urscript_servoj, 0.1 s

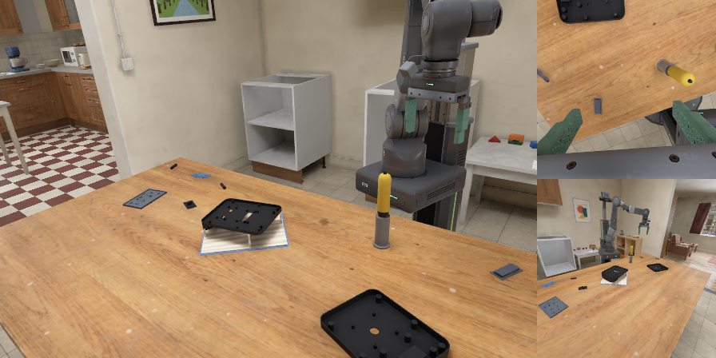R joints -54 19 79 0 82 54, 373 322 369, -1 0 -100, 0 -100 0, 110. Torso joints 449. Base. Camera 1084 813 630, -46 -79 -40, -84 53 -8
servoj([-0.9410, 0.3341, 1.3752, -0.0002, 1.4333, 0.9410])
rq_move(0)
set_torso([0.449])
set_base([0.000, 0.000, 0.0000])

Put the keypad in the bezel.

servoj([-0.9386, 0.3316, 1.3770, 0.0004, 1.4332, 0.9385])
set_base([-0.014, 0.040, 0.0000])
